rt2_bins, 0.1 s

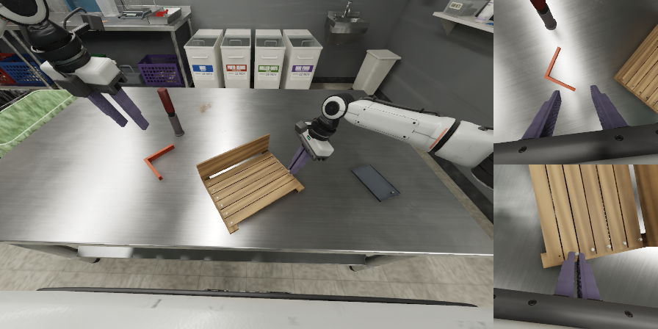R 521 -157 51, -6 25 -97, 97 24 0, 6. L 514 329 255, 20 -4 -98, -17 -98 1, 56. Base. Head 2 51. Camera 146 2 535, 63 2 -78, 3 -100 0

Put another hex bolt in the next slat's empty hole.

0 128 128 125 128 128 128 255 128 128 128 128 128 128 143 128 128 128 128 128
